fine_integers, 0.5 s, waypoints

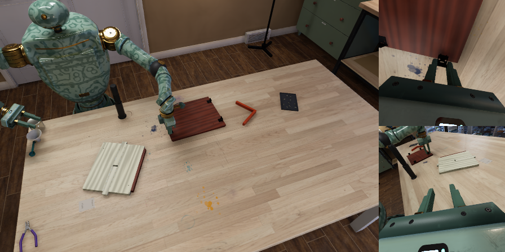R 455 -201 166, 39 84 -38, 91 -42 0, 38. L 611 402 50, -4 0 -100, 100 2 -4, 23. Base. Camera 1460 238 1030, -64 21 -74, 32 95 -1
45510,-20053,16566,-18619,-11864,-12435,3793,61134,40173,5029,-21766,-22246,409,2342,0,0,0

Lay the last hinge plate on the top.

45526,-20066,16554,-18632,-11846,-12439,3793,61191,40668,3899,-21211,-21692,1058,42,0,0,0
